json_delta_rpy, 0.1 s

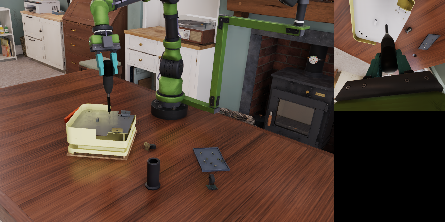R 374 25 1037, 14 35 -93, -92 38 0, 37. Camera 1057 870 1362, -70 -59 -40, -66 75 5

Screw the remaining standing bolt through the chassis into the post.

{"arm": {"position": {"x": 21.9, "y": 1.3, "z": 0.5}, "rotation": {"roll": -0.3, "pitch": 0.0, "yaw": 0.0}, "grip": 0.29}}
